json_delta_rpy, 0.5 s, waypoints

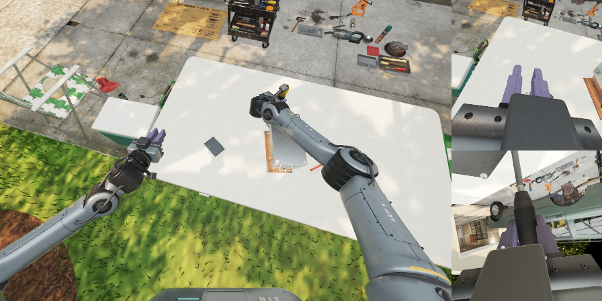R 733 -256 1091, 58 -61 -53, 73 69 0, 30. L 507 247 1187, 89 -16 -42, -18 -98 0, 18. Base. Head 0 69. Camera 216 0 1759, 36 0 -93, 0 -100 0

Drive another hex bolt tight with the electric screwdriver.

{"right": {"position": {"x": -1.1, "y": 0.3, "z": -4.0}, "rotation": {"roll": 0.0, "pitch": 0.1, "yaw": 0.0}, "grip": 0.00}, "left": {"position": {"x": -0.7, "y": 0.3, "z": -0.2}, "rotation": {"roll": 0.0, "pitch": 0.1, "yaw": 0.0}}, "head": {"pan": -0.1, "tilt": 0.0}}
